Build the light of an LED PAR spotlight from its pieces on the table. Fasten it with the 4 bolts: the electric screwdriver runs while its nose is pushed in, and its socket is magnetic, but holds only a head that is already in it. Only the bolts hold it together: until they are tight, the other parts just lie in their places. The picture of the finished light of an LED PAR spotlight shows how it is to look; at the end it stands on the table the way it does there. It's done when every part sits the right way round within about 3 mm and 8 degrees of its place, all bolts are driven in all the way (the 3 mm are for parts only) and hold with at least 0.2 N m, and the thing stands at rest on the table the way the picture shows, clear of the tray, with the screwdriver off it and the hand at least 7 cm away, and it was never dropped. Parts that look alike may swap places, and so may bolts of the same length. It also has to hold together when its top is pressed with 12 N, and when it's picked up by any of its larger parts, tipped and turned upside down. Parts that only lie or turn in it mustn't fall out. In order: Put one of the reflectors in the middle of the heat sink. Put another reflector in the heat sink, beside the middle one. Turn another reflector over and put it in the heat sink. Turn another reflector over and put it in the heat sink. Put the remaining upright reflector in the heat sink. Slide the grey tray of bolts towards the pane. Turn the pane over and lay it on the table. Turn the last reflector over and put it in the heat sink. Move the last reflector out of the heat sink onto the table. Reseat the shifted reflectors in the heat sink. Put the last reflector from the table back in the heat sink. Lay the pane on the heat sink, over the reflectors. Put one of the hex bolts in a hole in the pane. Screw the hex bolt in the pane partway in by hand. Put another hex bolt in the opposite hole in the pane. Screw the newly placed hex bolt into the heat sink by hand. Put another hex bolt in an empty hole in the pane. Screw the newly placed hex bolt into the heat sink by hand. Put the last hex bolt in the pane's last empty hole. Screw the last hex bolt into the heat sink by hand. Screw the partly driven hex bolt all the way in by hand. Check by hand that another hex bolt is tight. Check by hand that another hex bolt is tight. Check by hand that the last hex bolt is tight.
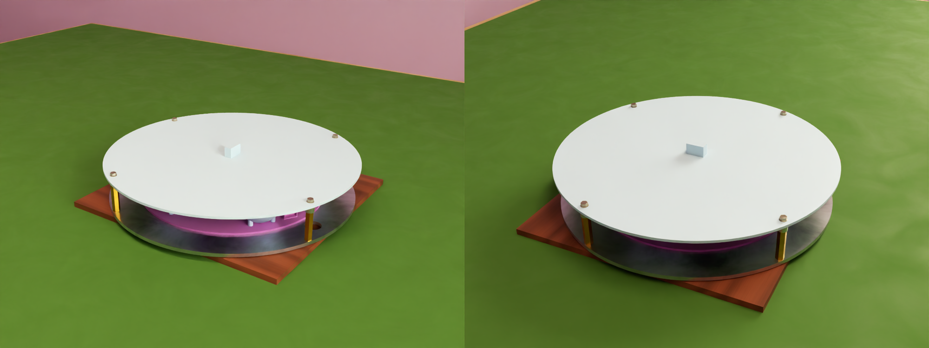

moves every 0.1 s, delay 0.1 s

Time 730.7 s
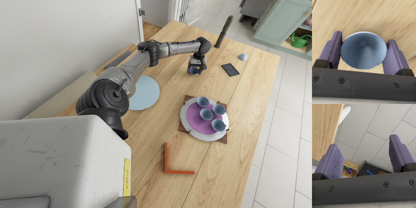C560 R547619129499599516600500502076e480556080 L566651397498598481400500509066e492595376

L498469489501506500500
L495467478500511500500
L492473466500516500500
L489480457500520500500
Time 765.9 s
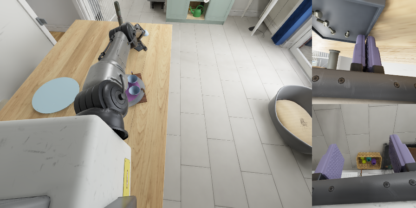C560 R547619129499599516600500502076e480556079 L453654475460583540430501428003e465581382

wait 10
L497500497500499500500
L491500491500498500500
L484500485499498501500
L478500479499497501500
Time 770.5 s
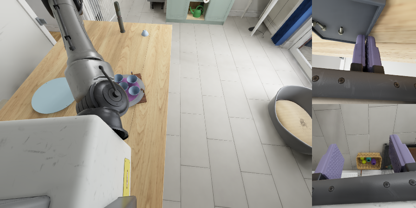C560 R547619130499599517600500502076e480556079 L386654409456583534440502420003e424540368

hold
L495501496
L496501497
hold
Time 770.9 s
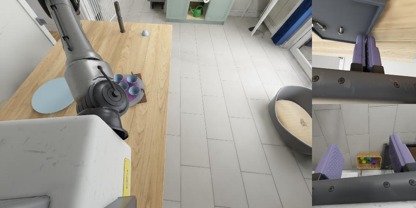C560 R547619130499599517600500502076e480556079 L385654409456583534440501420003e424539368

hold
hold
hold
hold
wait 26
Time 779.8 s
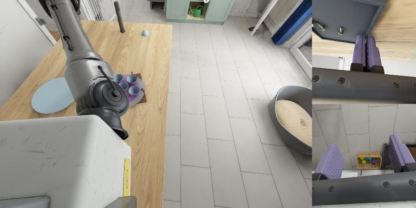C560 R547619130499599517600500502076e480556079 L385654409456583534440501420003e424539368

L496501497499500501514
L496501497499500501508
hold
hold
hold
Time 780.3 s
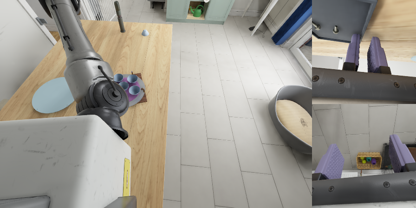C560 R547619129499599516600500502076e480556080 L385654408456583533440500420016e424539368

L500501501
hold
L502494500500501501500
L505484500
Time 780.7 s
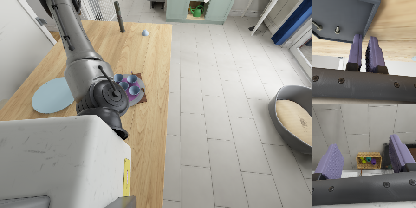C560 R547619129499599516600500502076e480556079 L385653408455583533440500420011e425539369

L516478500498504500500
L531479500495508500500
L544486500494511500500e528479503
L550492500493511501500
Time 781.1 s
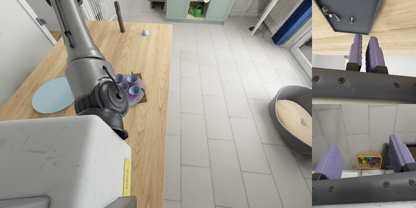C560 R547619130499599516600500502076e480556079 L396645408458585533432496426011e433530368

L551495500493512501500e532487506
L550495499493512500500
L550494500493512500500
L551493500493512500500
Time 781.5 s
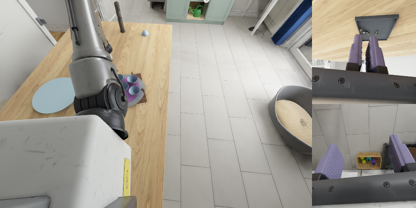C560 R547619129499599516600500502076e481556079 L417643408463587531421488440011e448525371

L553493501493512500500
L552493500493512500500
L551494500493512501500
L551494500493512501500
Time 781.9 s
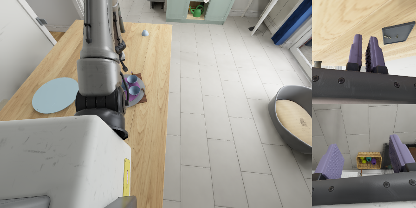C560 R547619130499599516600500502076e481556079 L439640407467590529412482456011e468521371

L550494501493512500500
L549495500493512500500
L549495500493512500500
L550494499493512500500e577515475
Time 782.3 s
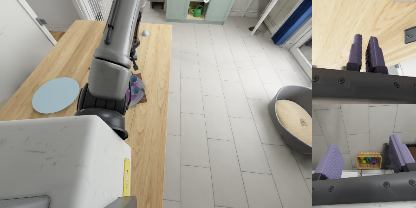C560 R547619130499599516600500502076e481556079 L459637407472593525406478474011e497523365

L551493499493512500500e568515472
L552494498493512501500e552511473
L551494497492512501500e535502476
L551494495493513500500e521495480
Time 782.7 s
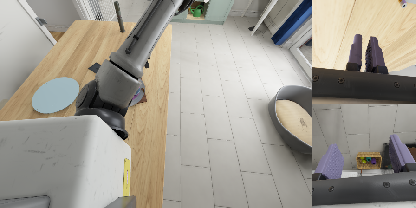C560 R547619129499599516600500502076e480556079 L481635406475595520403476493011e520527354

L545493488494513500500e503483486
L538494481495512500500e486473492
L530494476495511499500e477471497
L525494472496511498500e475473498
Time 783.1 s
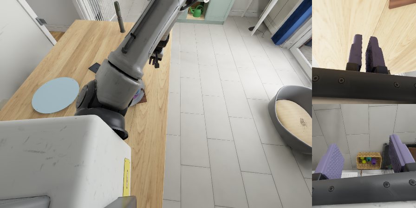C560 R547619129499599516600500502076e480556079 L497632399478596516404476512011e517518350

L523494468497511498500e475475498
L521495466497511499500e476479498
L521494465497511499500e478482498
L521494464497511498500e480484498
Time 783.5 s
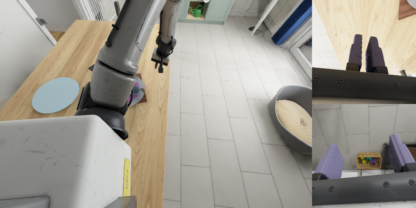C560 R547619129499599516600500502076e480556079 L506630385482597515407478528011e508509349

L524495460496512498500e482487498
L526495456496513499500e485490498
L526494455496513498500e488491498
L525494456496513498500e491493498
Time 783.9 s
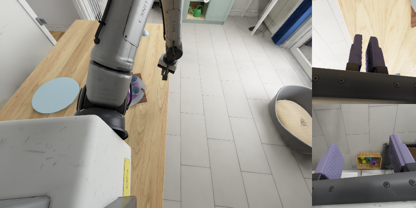C560 R547619129499599516600500502076e480556079 L516627368487598513413482545011e502504347

L525494455495513498500e491497502
L524494455495513498500e487501508
L524493455496513498500e485506515
L524494454496514498500e487513520
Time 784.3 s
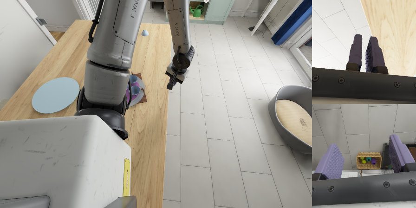C560 R547619129499599516600500502076e480556079 L526624349491599510423487562011e498503349

L525493453496514498500e491519523
L526493454495513498500e496524524
L526493454495513499500e503529523
L526494455496513499500e511531519
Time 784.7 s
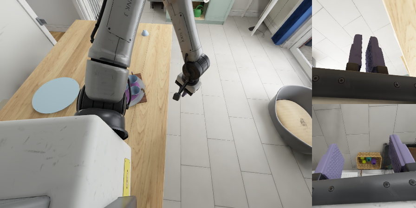C560 R547619129499599516600500502076e481556079 L536621330495600505436493577011e497512358

L525494456496513498500e519523508
L523495460496512498500
L518496467496510499500e522507494
L512497475497507499500e515511500
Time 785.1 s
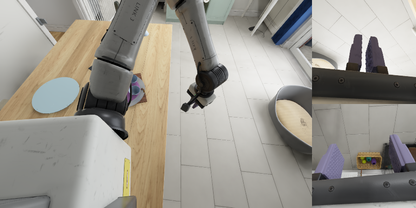C560 R547619129499599516600500502076e480556080 L546619314498600501450498587011e506518358

L505499487
hold
L501501500499500500500
hold
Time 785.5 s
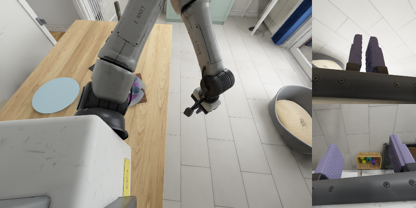C560 R547619129499599516600500502076e481556079 L547619310498600500453499588011e508520359

hold
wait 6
R500499500 L500499500
R500495500 L500495500e499495500
R500489500e500489500 L500489500e500489500
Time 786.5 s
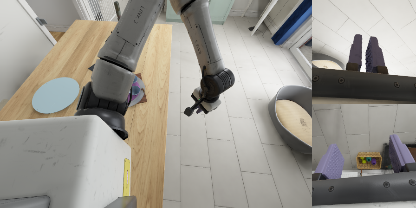C560 R547619129499599516600500502076e480556079 L547618310498600499453500588011e507520359

R500482500e500482500 L500482500e501482500
R500478500e500477500 L500478500e501477500
R500474500e501472500 L500474500e501473500
R500470500e501469500 L500470500e501469500
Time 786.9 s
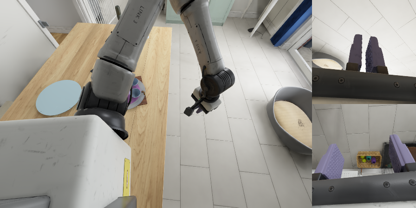C560 R547618129499599516600500502076e480555080 L547618310498600500453500588011e507520359

R500466500e500466500 L500466500e501465501
R500463500e501464499 L500463500e502462502
R500463500e501462499 L500462500e505461503
R500463500e501462498 L500462500e508460505
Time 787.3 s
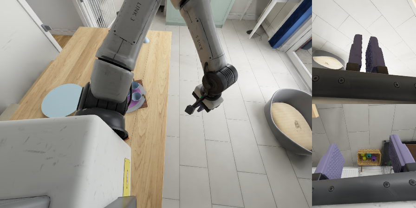C560 R547613129499599516600500502076e480550080 L547613310498600500453499588011e505516357

R500464500e502464497 L499464501e511460507
R500466500e502465496 L499466501e513461508
R500469500e503468495 L500469501e516463510
R500474500e503473494 L500473500e518466511
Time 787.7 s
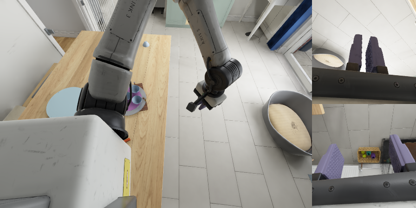C560 R547609130499599516600501502076e480546081 L547609310498600500453499588011e503513356

R500478499e504477493 L499478501e519470512
R500484499e504483493 L499484501e519476512
R500490500e503489494 L499489501e518482512
Re503495494 Le516489511
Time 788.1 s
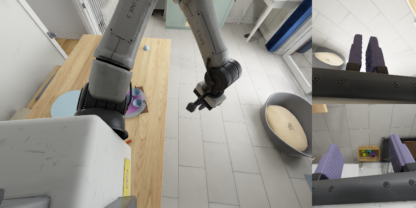C560 R547612129499599516600501502076e480549081 L547612310498600500453499588011e504515357

Le513494509
Re501500497
hold
hold
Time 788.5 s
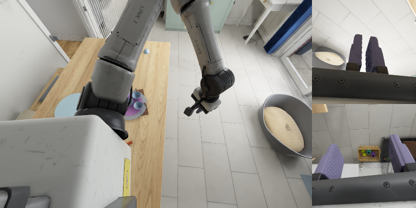C560 R547619130499599517600500502076e481556079 L547619310498600500453500588011e508520358

hold
hold
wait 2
B500500501
B499500504
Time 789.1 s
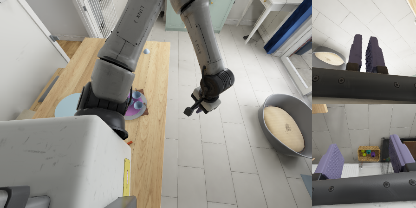C560 R547619129499599516600500502076e481556079 L547619310498600500453500588011e507520359

B498500510
B497501517
L500500500 B496501523
B495501529
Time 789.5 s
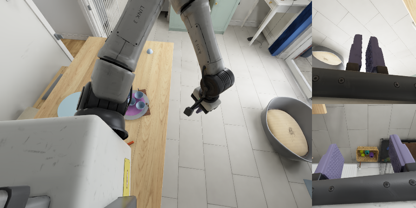C560 R547619130499599517600500502076e481556079 L547619310498600500453500588011e507520358

B494501535
B492502541
B491502547
B490503552
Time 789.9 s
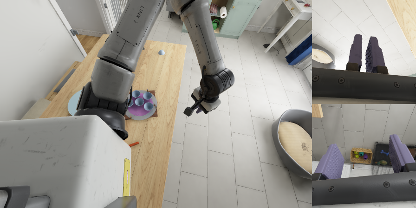C560 R547619130499599516600500502076e481556079 L547619310498600499453500588011e507520358

B489504557
B487505562
R499500500 B486506566
B485508570
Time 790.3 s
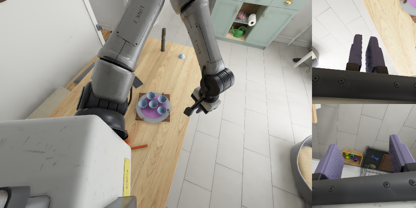C560 R547619129499599516600500502076e481556080 L547619310498600499453500588011e507520359

B484509574
B484510578
B484512581
B483513583
